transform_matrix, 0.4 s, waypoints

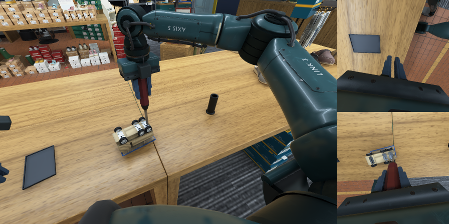R 507 -107 240, 0 0 -100, 17 -98 0, 29. L 401 285 173, 0 0 -100, -100 0 0, 9. Base. Head -23 42. Camera 106 -32 514, 69 -29 -67, -39 -92 0
right matrix: 0.985 0.174 0.000 0.507 0.174 -0.985 0.002 -0.107 0.001 -0.002 -1.000 0.240; gripper: 0.029
left matrix: 0.000 -1.000 -0.001 0.401 -1.000 0.000 0.000 0.285 0.000 0.001 -1.000 0.173; gripper: 0.009
base: 0.000 0.000 0.000
head: -0.396 0.734

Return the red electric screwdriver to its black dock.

right matrix: 0.988 0.156 -0.017 0.508 0.156 -0.988 -0.003 -0.114 -0.017 0.000 -1.000 0.263; gripper: 0.000
left matrix: 0.000 -1.000 -0.002 0.401 -1.000 0.000 0.000 0.285 0.000 0.002 -1.000 0.173; gripper: 0.010
